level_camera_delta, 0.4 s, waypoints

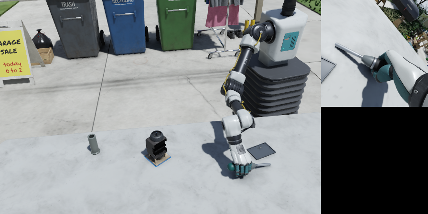R 313 975 848, 0 100 0, 34 0 -94, 0, tips 15 45 120, 18 63 125, 4 57 122, -12 56 120, -29 72 109. Base. Camera 1750, -3 58 81, 100 6 0

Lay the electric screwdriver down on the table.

R500499500500500500511t500490502i501504500m500505502r500509501l500502500 B500500500
